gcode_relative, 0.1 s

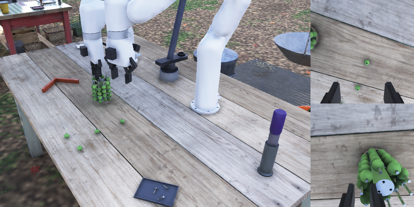R 395 -21 135, 0 0 -100, 6 100 0, 22. L 391 199 194, -1 0 -100, -32 95 1, 60. Camera 860 1068 644, -50 -70 -51, -81 59 0

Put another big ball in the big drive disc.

T1 G91 G1 X0.0 Y-0.1 Z7.0
T2 G91 G1 X4.6 Y5.1 Z-21.6 A0.2 B-0.1 C2.8 S29.9
